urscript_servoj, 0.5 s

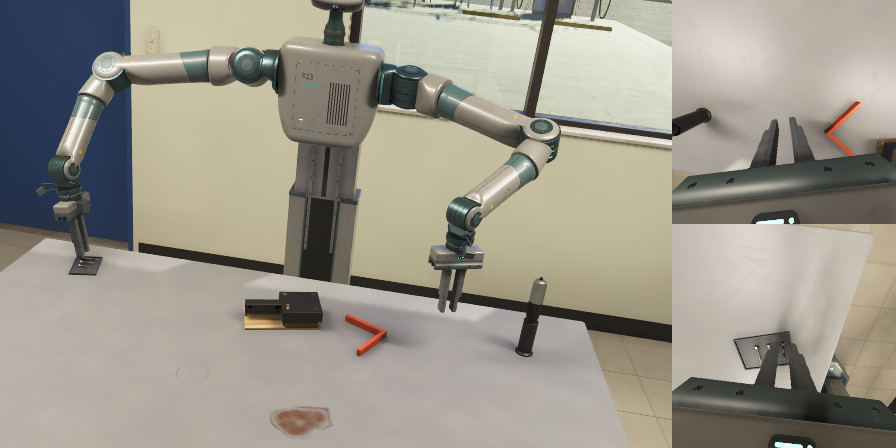R joints 18 85 -67 81 -73 43 76, 330 -675 36, 1 18 -98, -100 4 0, 19. L joints 78 63 -105 102 79 -66 65, 538 423 149, 0 0 -100, 38 -92 0, 21. Torso joints 849. Camera 2166 275 1020, -92 -9 -39, -14 99 10
servoj([0.3203, 1.4791, -1.1613, 1.4133, -1.2681, 0.7522, 1.3178]) # right
rq_move(218) # right
servoj([1.3685, 1.0944, -1.8388, 1.7739, 1.3788, -1.1550, 1.1304]) # left
rq_move(214) # left
set_torso([0.849])

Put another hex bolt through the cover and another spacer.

servoj([0.3134, 1.4452, -1.1623, 1.3728, -1.2614, 0.7415, 1.3178]) # right
rq_move(226) # right
